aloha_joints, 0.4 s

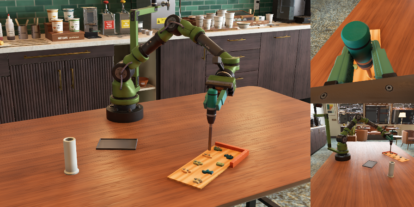R joints -7 44 -34 81 -64 70 -93, 452 -316 197, -15 -86 -48, -99 17 0, 33. Camera 664 -1599 605, -29 91 -30, 95 31 0
[-0.118, 0.775, -0.595, 1.406, -1.116, 1.218, -1.628, 0.35]

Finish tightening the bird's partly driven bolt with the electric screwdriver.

[-0.084, 0.760, -0.578, 1.402, -1.088, 1.195, -1.649, 0.00]
